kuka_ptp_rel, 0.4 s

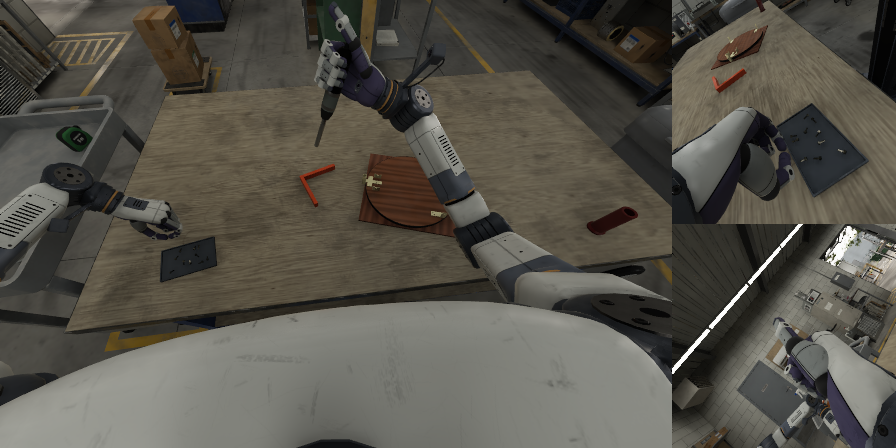R joints 38 23 -25 92 140 -50 16, 531 -35 424, -53 77 36, 85 46 26, 0, tips 66 95 79, 21 39 72, 5 34 66, -11 33 65, -29 43 72. L joints 40 65 -50 75 112 -86 -82, 446 407 54, -22 -3 -97, -7 100 -2, 0, tips 18 -38 107, 19 -56 108, 7 -44 74, -10 -40 66, -21 -39 60. Torso joints 677. Base. Camera 116 -9 612, 49 -6 -87, -13 -99 0

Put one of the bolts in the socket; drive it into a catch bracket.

R: PTP_REL {A1 -0.09, A2 -0.01, A3 0.06, A4 -0.01, A5 0.03, A6 -0.08, A7 -0.09}
L: PTP_REL {A1 -0.68, A2 -2.13, A3 -0.46, A4 -2.55, A5 -1.45, A6 0.12, A7 -3.07}
